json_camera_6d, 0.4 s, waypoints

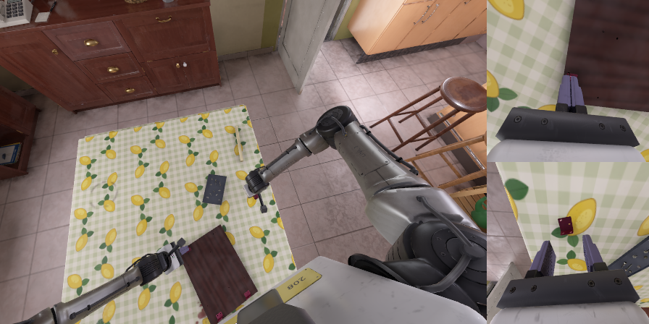R 53 137 829, 0 36 93, -88 44 -17, 48. L -259 384 753, 38 9 92, 54 78 -30, 0. Base. Camera 874, 0 -36 -93
{"right": {"position": [0.053, 0.137, 0.829], "rotation": [0.470, 0.825, -0.313, -0.883, 0.438, -0.171], "gripper": 0.048}, "left": {"position": [-0.259, 0.384, 0.753], "rotation": [0.749, -0.615, -0.248, 0.543, 0.783, -0.302], "gripper": 0.000}, "base": [0.000, 0.000, 0.000]}

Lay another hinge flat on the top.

{"right": {"position": [0.053, 0.138, 0.829], "rotation": [0.470, 0.825, -0.313, -0.883, 0.438, -0.171], "gripper": 0.048}, "left": {"position": [-0.259, 0.385, 0.754], "rotation": [0.749, -0.615, -0.248, 0.543, 0.784, -0.301], "gripper": 0.026}, "base": [0.000, 0.000, 0.000]}
